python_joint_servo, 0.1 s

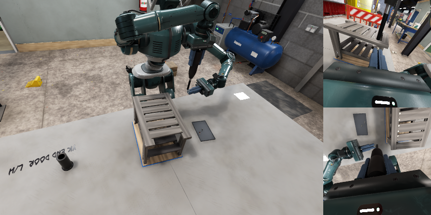R joints 116 12 -83 88 -64 102 -99, 391 10 412, 0 0 -100, 0 -100 0, 37. L joints 42 54 -62 113 -38 38 -80, 386 37 229, 1 -99 -13, -100 -1 5, 2. Torso joints 396. Base. Camera 914 -435 735, -63 36 -69, 41 90 10
right.servo_j([2.026, 0.210, -1.452, 1.539, -1.123, 1.784, -1.735])
right.gripper.move(0.037)
left.servo_j([0.738, 0.948, -1.076, 1.972, -0.672, 0.662, -1.397])
left.gripper.move(0.002)
torso.move(0.396)
base.move(0.000, 0.000, 0.000)

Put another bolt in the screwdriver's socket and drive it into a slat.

right.servo_j([2.028, 0.209, -1.450, 1.538, -1.122, 1.786, -1.735])
right.gripper.move(0.000)
left.servo_j([0.728, 0.900, -1.081, 1.969, -0.700, 0.628, -1.431])
left.gripper.move(0.000)
